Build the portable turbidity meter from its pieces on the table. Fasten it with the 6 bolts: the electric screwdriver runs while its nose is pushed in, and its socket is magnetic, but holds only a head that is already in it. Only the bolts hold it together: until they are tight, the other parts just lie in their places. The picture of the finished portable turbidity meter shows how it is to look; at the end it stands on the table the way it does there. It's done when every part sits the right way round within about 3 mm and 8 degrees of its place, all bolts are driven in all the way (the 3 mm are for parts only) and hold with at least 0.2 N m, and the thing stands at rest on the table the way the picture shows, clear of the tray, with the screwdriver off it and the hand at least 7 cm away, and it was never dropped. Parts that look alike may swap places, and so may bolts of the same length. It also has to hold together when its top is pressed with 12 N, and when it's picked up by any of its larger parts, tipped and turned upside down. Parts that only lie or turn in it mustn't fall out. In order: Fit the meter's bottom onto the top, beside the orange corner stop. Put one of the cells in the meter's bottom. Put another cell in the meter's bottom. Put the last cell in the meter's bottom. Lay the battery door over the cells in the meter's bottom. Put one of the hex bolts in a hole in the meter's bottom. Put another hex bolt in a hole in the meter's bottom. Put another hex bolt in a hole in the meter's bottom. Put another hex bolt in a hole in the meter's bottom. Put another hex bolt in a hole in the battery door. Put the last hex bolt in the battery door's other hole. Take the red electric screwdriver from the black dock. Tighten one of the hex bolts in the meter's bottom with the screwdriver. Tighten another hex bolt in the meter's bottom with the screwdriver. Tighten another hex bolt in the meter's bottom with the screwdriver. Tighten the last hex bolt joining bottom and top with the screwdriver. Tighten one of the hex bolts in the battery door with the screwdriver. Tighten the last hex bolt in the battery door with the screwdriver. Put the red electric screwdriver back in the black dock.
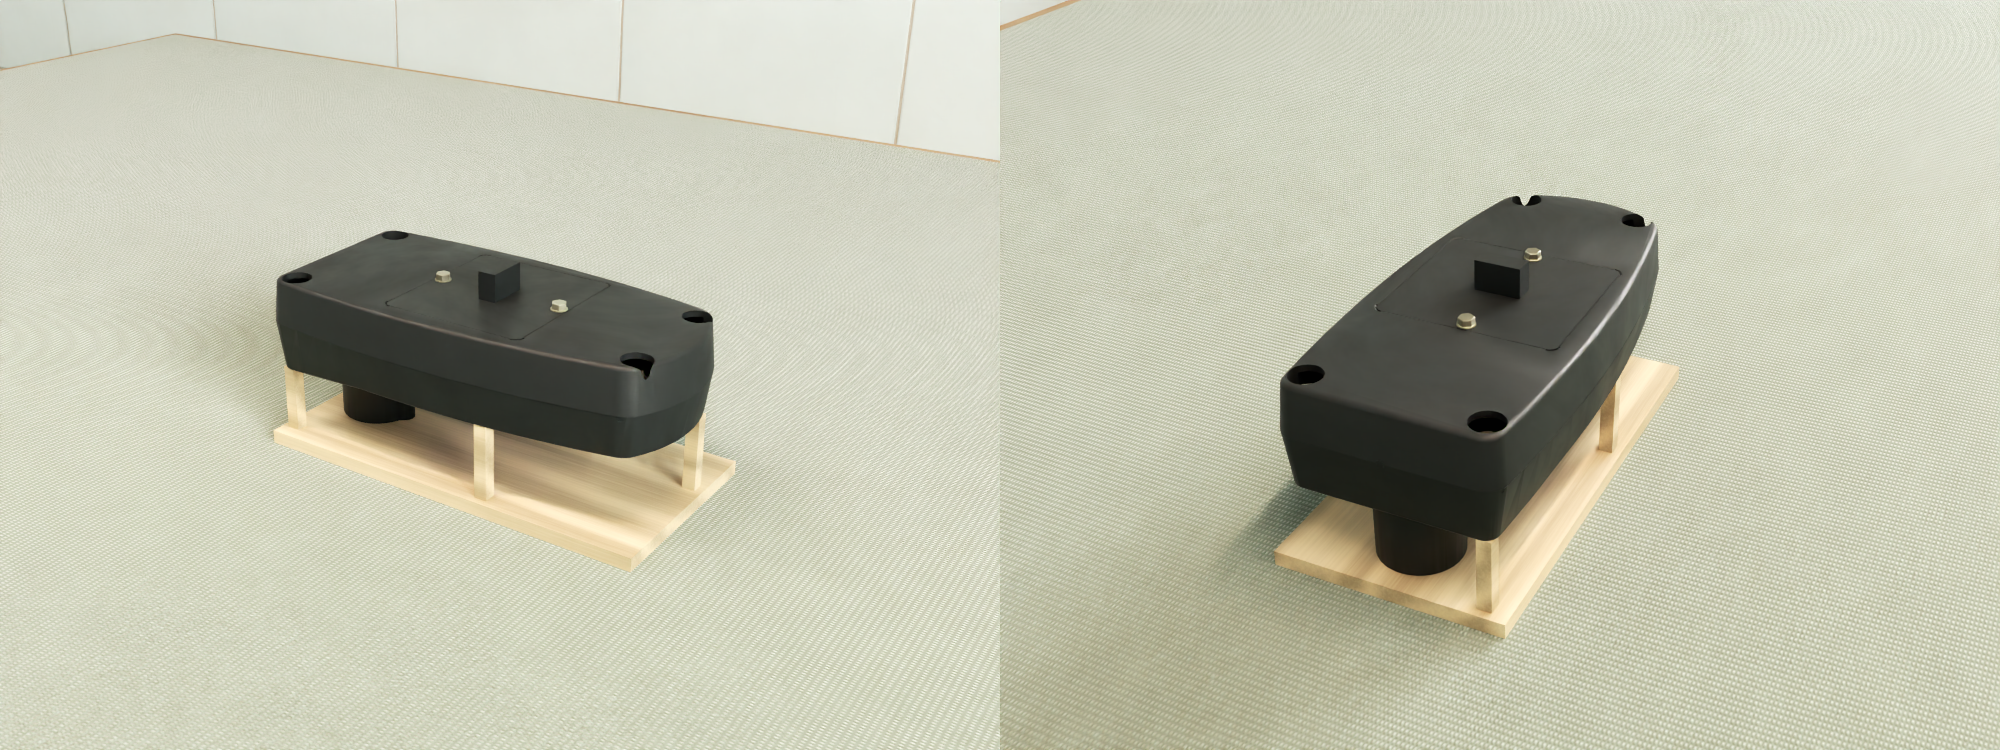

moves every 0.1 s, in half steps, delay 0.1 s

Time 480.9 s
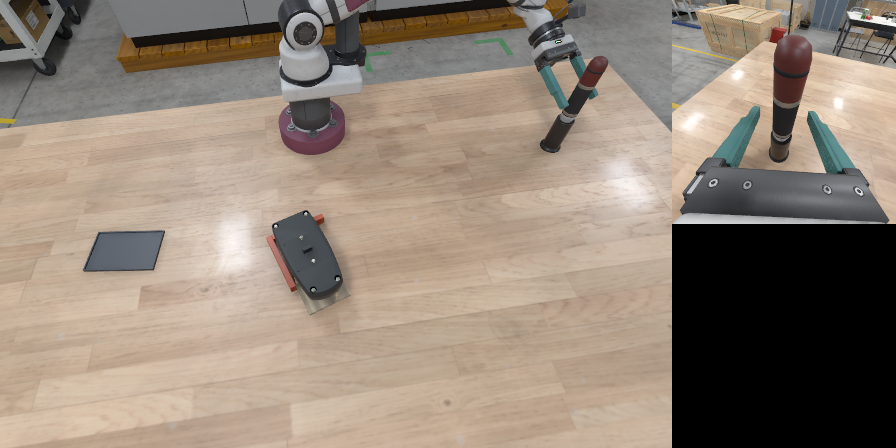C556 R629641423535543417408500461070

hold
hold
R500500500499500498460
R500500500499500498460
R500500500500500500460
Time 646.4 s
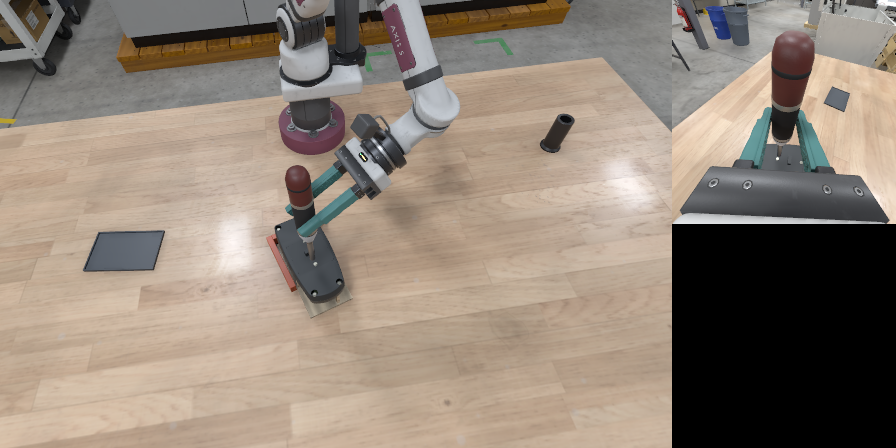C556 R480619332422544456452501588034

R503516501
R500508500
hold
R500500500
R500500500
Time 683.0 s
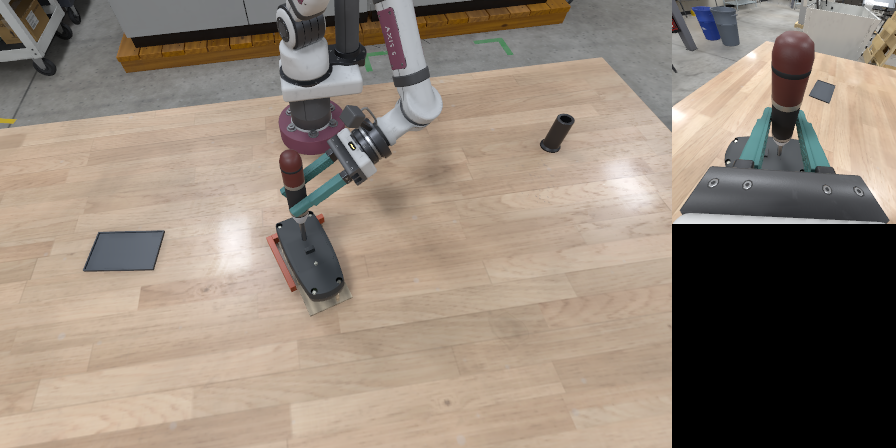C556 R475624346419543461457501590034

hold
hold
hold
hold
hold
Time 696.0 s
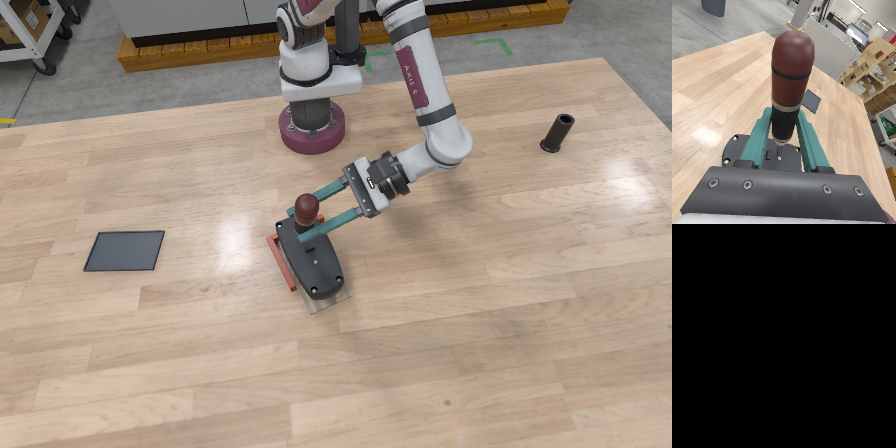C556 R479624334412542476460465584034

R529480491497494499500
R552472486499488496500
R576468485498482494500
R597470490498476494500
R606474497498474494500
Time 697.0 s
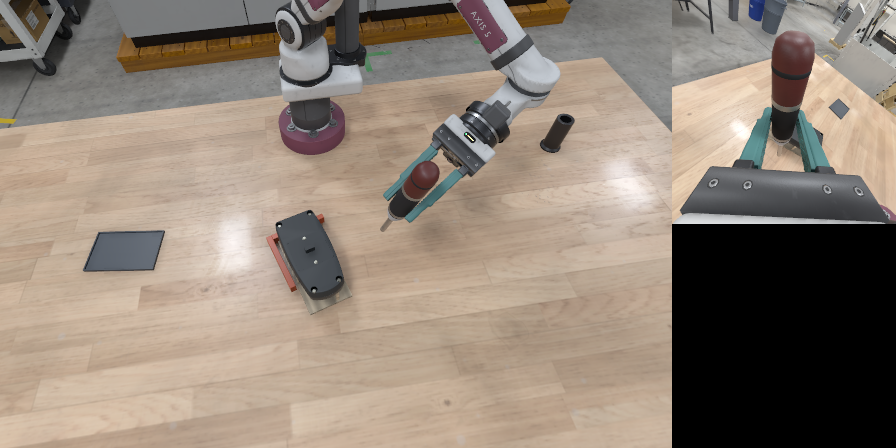C556 R523613336431547445429473565034

R609484533497474493500
R609486537498474494500
R603488539498474494500
R601488544497472493500
R598490548497472493500
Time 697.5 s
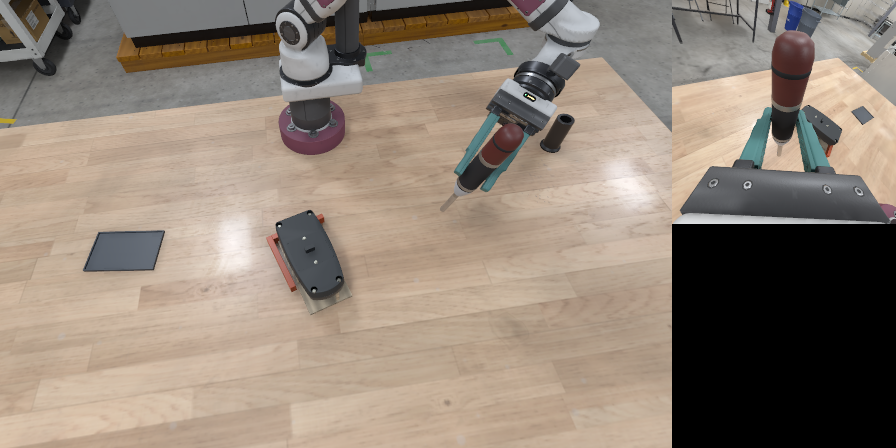C556 R550609346448549430415478548034

R599490551497474493500
R601492555497474493500
R600494558497472493500
R598494558497472493500
R599494560497474493500
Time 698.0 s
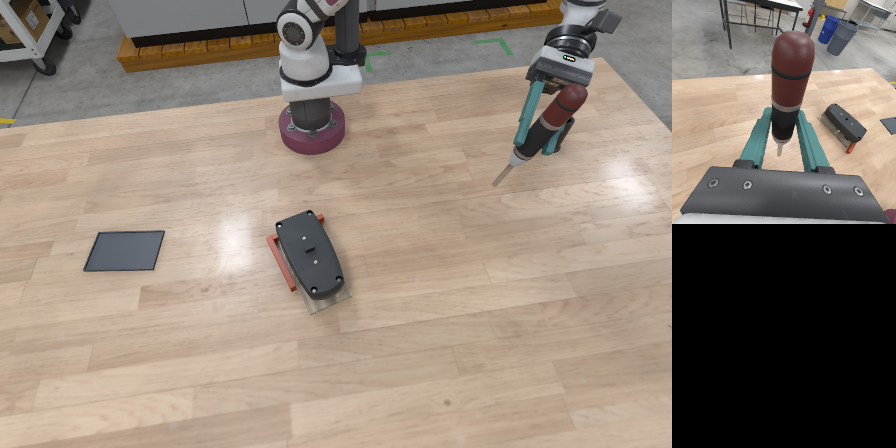C556 R576607360469550419405485527034

R599494562497474493500
R596496564497472493500
R593500567500472494500
R590502570500472494500
R587506574497472493500
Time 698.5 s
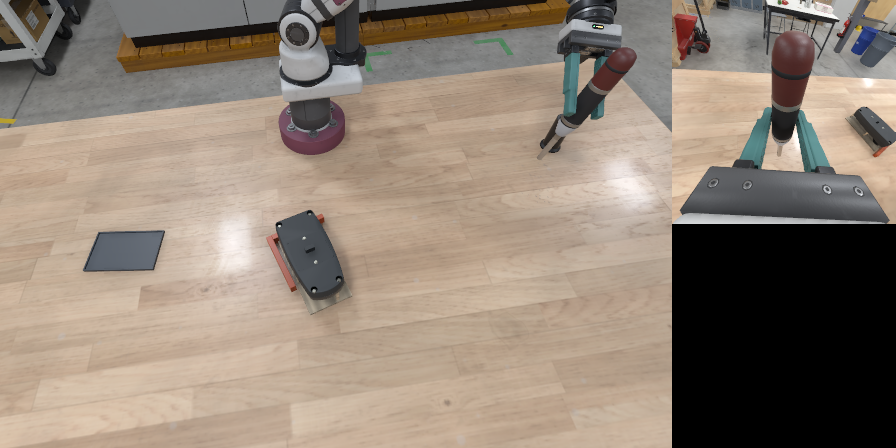C556 R600607378491550414401490504034

R586506578497472493500
R584508583497472493500
R581510587497472493500
R573512589497472493500
R562516592497472493500
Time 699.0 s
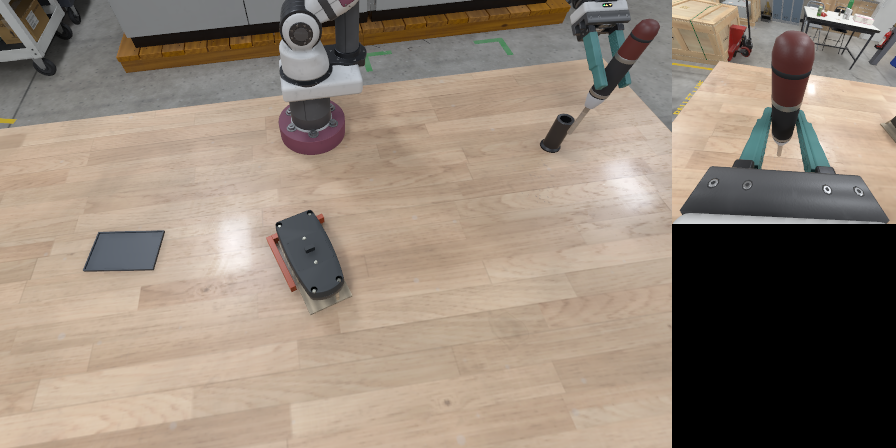C556 R621609399515547413402496481034

R550522594497474493500
R537528591498476494500
R524530579499478496500
R512524553500484496500
R503516531501490497500
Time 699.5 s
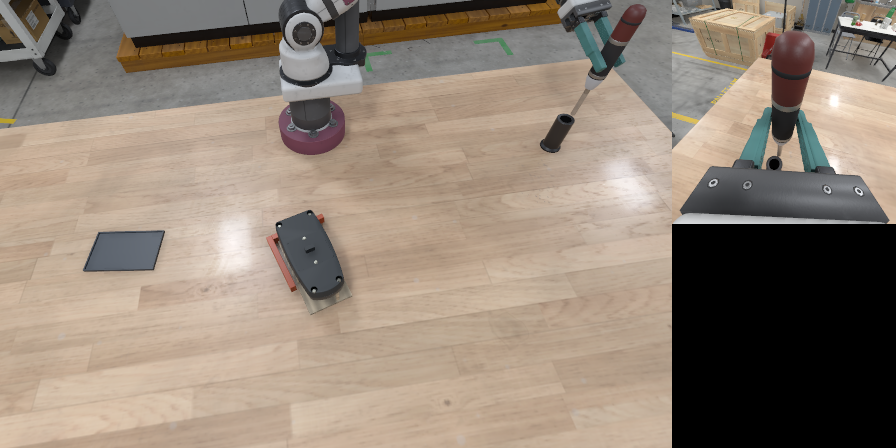C556 R629616420534544417407501462034

R499508513
R500502504
hold
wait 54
R500500500
R500508500
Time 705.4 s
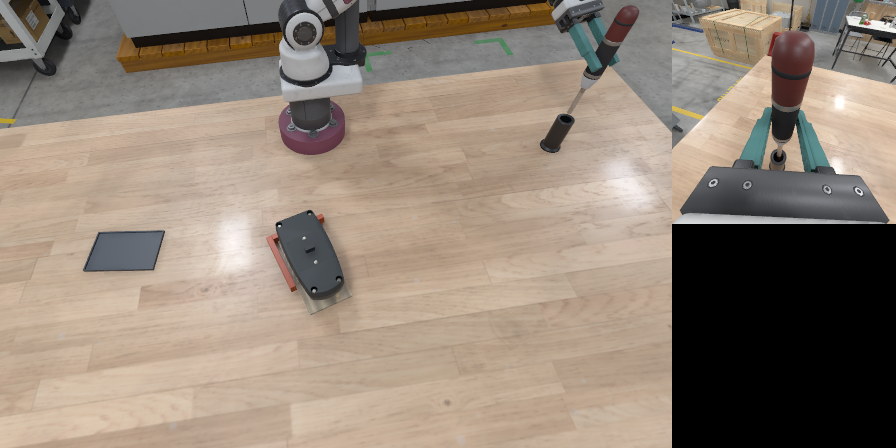C556 R629617422536544418408501461034

R502520499
R502534499
R500544500
R500554500
R500556500
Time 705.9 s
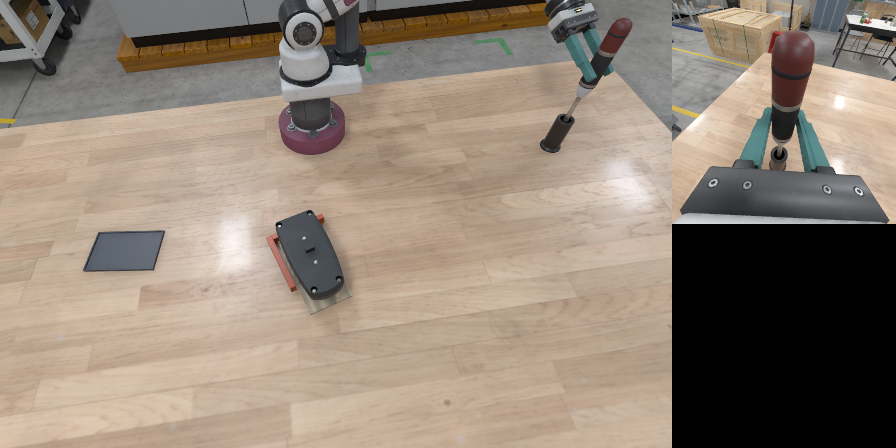C556 R629625422536544418408501461034

R498558501
R499554503
R501544502
R500534500
R500522500
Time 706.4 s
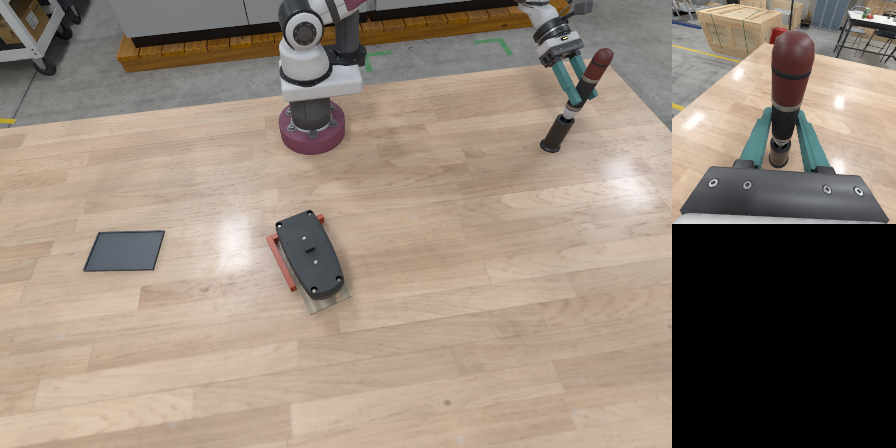C556 R629639422536544418408501461034

R500512500
hold
hold
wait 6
R500502500499500498528
hold
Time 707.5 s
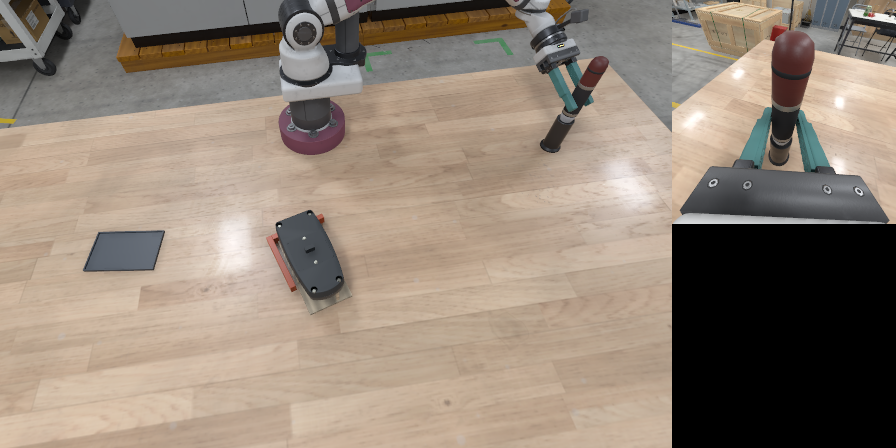C556 R629642422536544418408501461034

hold
hold
hold
hold
R499498503
R495492510
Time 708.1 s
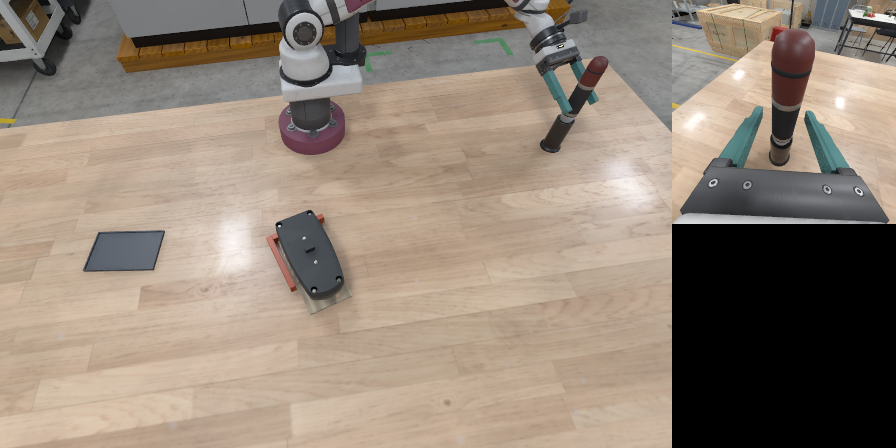C556 R629642422536544418408501461062

R490486525
R484480541
R480474548
R477472552
R481474546
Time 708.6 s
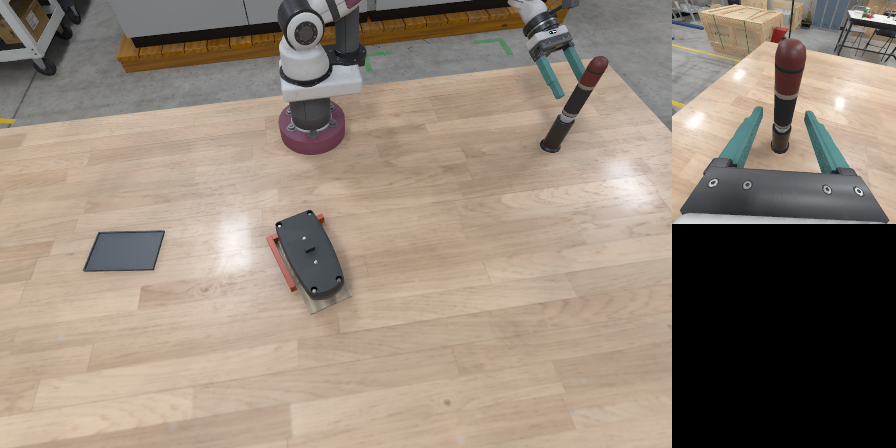C556 R625636432536544418408502460062

R485480534
R491488521
hold
hold
R500500500
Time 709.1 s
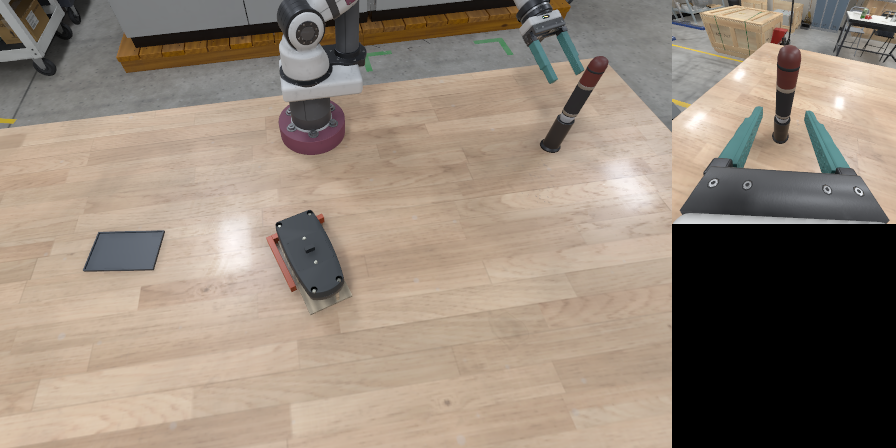C556 R623633437536544418408501461062

hold
hold
hold
hold
hold
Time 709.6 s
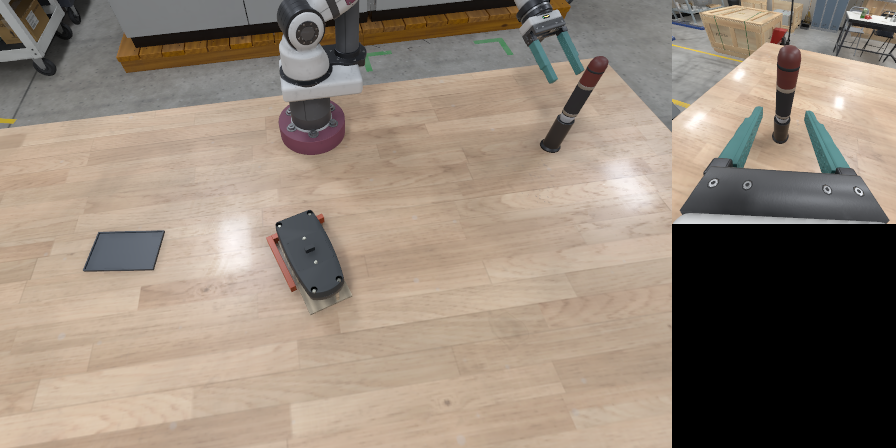C556 R623633437536544418408501461062

hold
hold
hold
hold
hold
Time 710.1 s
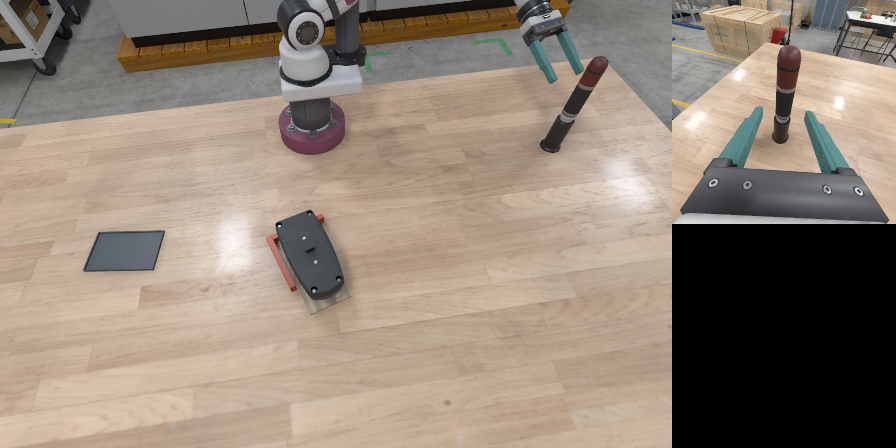C556 R623633437536544418408501461062

done
